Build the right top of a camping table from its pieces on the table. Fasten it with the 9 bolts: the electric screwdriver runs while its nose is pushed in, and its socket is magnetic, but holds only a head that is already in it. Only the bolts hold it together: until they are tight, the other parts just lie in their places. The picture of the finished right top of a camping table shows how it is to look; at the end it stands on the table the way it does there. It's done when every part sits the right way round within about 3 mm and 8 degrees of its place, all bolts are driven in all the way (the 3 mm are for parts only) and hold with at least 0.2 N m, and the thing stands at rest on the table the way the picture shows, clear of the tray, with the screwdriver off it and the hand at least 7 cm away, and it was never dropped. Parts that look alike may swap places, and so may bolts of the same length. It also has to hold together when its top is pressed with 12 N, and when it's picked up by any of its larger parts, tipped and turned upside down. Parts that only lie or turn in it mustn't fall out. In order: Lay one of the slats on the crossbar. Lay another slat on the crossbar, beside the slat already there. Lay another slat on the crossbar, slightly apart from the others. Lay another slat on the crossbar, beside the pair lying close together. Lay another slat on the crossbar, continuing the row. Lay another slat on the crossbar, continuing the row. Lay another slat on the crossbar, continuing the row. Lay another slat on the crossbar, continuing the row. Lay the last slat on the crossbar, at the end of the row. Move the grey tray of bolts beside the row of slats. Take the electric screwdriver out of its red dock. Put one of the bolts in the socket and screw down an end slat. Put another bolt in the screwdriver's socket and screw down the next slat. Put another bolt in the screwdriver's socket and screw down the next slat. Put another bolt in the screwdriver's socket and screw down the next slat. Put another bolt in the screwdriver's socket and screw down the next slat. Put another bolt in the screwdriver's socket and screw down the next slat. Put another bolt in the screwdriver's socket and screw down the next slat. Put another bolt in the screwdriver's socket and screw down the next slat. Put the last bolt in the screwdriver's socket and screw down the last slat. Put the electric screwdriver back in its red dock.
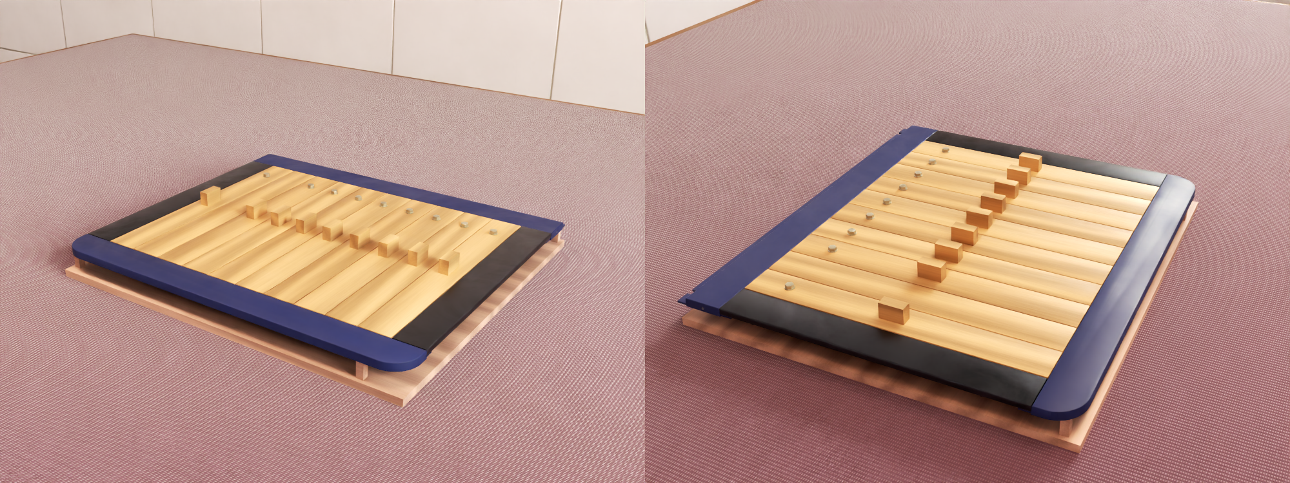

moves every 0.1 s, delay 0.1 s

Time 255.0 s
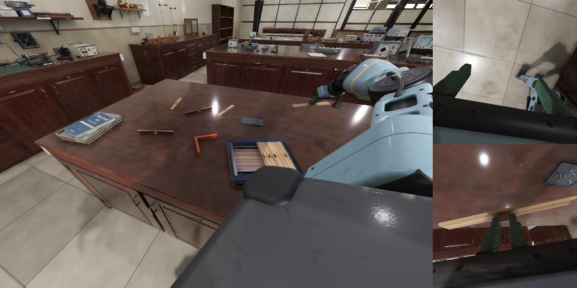C541 R632585437489576564401500484017e608533331 L390598154500600500538500593110e438498114 E451541

B501501493
B503502481
B505503466
L499500500 B506504453
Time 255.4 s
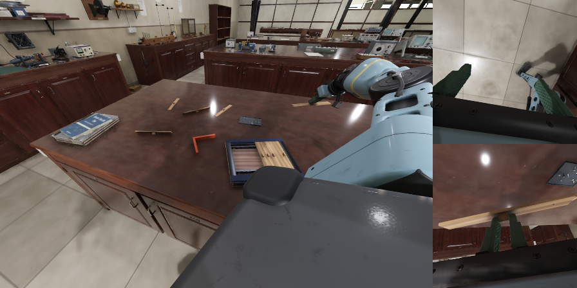C541 R632585437489576564401500484017e608533331 L390598154500600500538500593110e438498114 E451541

B508506441
B509507434
B510507429
B511507428
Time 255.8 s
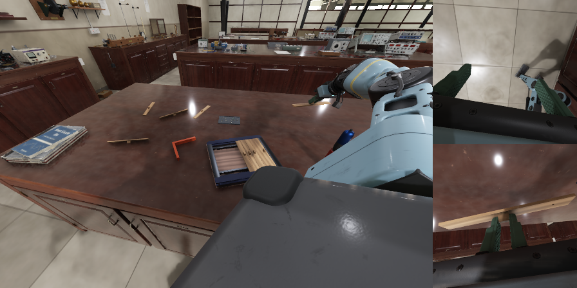C541 R632585437489576564401500484017e607534331 L390598154500600500538500593110e438498114 E451541

B510506430
B509506434
B508505442
B507505453
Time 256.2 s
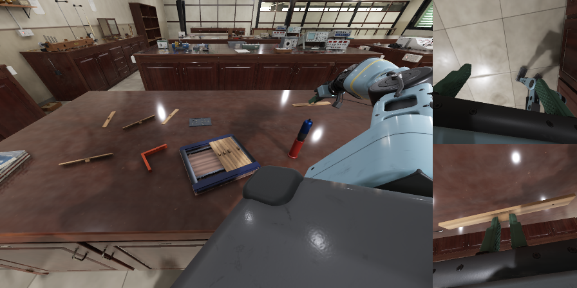C541 R632585437489576564401499484017e608534331 L390598154500600500538500593110e438498114 E451541

B505504466
B503502480
hold
hold
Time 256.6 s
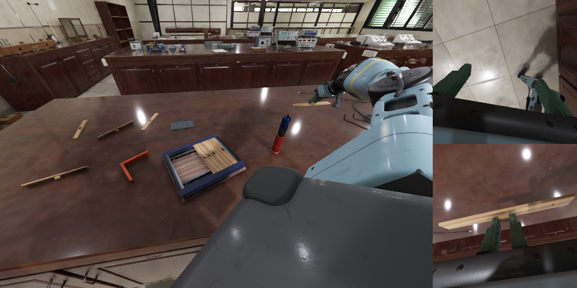C541 R632585437489576564401500484017e608534331 L390598154500600500538500593110e438498114 E451541

hold
hold
hold
hold
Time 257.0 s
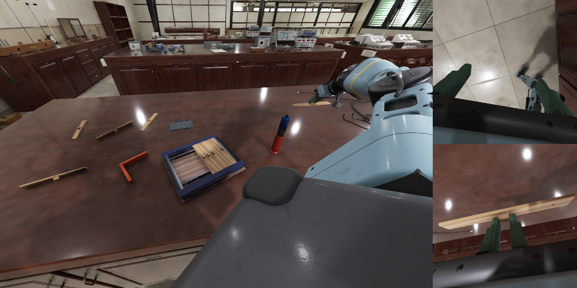C541 R632585437489576564401500484017e608534331 L390598154500600500538500593110e438498114 E451541

hold
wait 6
Re503505498
hold
Re504507498
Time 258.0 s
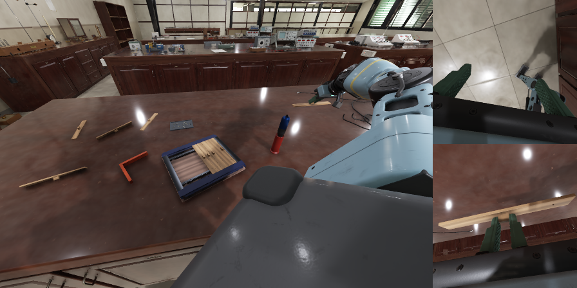C541 R632584437489576564401500484017e608534331 L390598154500600500538500593110e438498114 E451541

hold
Re503506498
hold
Re502506499
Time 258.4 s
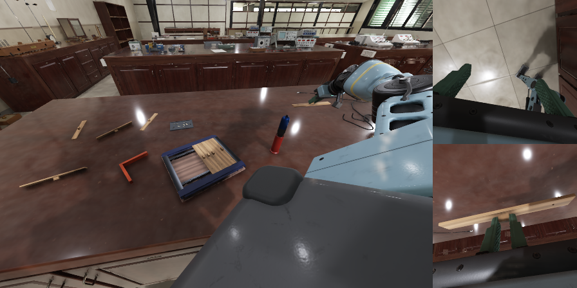C541 R632585437489576564401500484017e609537330 L390598154500600500538500593110e438498114 E451541

hold
Re502506499
hold
Re501506500
